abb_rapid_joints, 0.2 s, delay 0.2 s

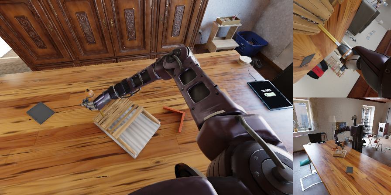R joints 84 21 -130 75 -139 -40 122, 545 74 202, 65 75 -12, -75 62 -23, 0, tips 16 59 94, 18 64 105, 3 35 101, -10 50 101, -23 75 92. Torso joints 732. Base. Head -24 53. Camera 120 -32 684, 55 -24 -80, -41 -91 0
MoveAbsJ [83.9,21.4,-129.8,75.2,-138.7,-39.9,122.0], vmax, fine, tool0;
g_MoveTo 0.0;
Set_thumb [15.7,58.7,94.4];
Set_index [17.6,63.8,105.3];
Set_middle [3.4,35.3,101.2];
Set_ring [-10.2,50.3,100.8];
Set_little [-22.9,75.5,91.5];
Set_torso [731.9];
Set_base [0.0,0.0,0.0];
Set_head [-24.0,53.1];

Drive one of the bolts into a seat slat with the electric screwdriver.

MoveAbsJ [83.4,20.5,-130.1,73.2,-138.9,-40.8,122.8], vmax, fine, tool0;
Set_thumb [19.5,81.2,73.8];
Set_index [17.5,54.7,104.5];
Set_middle [4.8,31.2,99.1];
Set_ring [-10.2,50.1,100.7];
Set_little [-22.2,76.0,91.7];
Set_base [-0.1,0.0,0.0];
